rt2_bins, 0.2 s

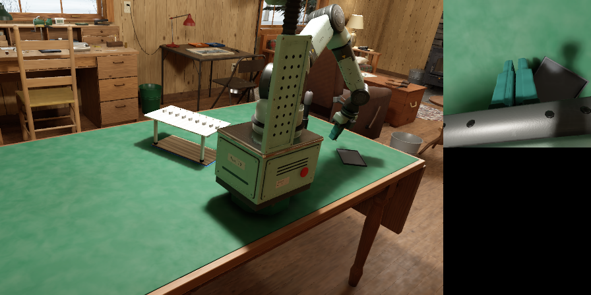R 104 -529 838, 33 -3 -94, -7 -100 1, 6. Camera -661 738 1392, 69 -58 -42, -61 -79 8

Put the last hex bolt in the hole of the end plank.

0 141 161 144 137 122 148 255
